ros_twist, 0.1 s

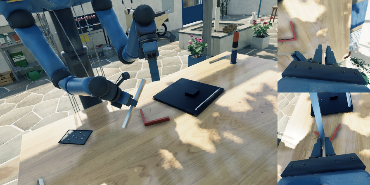R 547 97 918, -28 62 -73, 93 36 -5, 15. L 680 155 1068, 36 -15 -92, 82 -43 39, 16. Base. Camera 1180 -143 1342, -80 35 -49, 48 86 -16

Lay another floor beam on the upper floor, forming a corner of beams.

right_twist: {linear: {x: -0.090, y: 0.136, z: 0.020}, angular: {x: 0.06, y: 1.29, z: -0.82}}
right_gripper: {position: 0.012}
left_twist: {linear: {x: -0.171, y: 0.100, z: -0.033}, angular: {x: 0.25, y: -0.47, z: -0.59}}
left_gripper: {position: 0.018}
cmd_vel: {linear: {x: 0.000, y: 0.000}, angular: {z: 0.00}}
